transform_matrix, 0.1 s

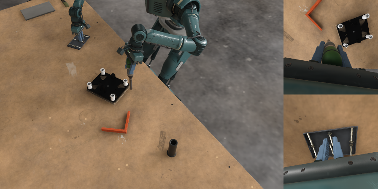R 526 -253 34, -1 0 -100, 78 63 0, 13. L 525 375 285, 25 -3 -97, -13 -99 0, 33. Base. Camera 987 1182 1256, -34 -52 -78, -83 55 0
right matrix: -0.631 0.776 -0.005 0.526 0.776 0.631 -0.001 -0.253 0.003 -0.005 -1.000 0.034; gripper: 0.013
left matrix: 0.958 -0.131 0.255 0.525 -0.127 -0.991 -0.035 0.375 0.257 0.001 -0.966 0.285; gripper: 0.033
base: 0.000 0.000 0.000

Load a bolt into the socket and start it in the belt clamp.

right matrix: -0.631 0.776 -0.005 0.526 0.776 0.631 -0.001 -0.253 0.002 -0.004 -1.000 0.032
left matrix: 0.958 -0.132 0.256 0.524 -0.127 -0.991 -0.034 0.375 0.258 0.000 -0.966 0.286; gripper: 0.000
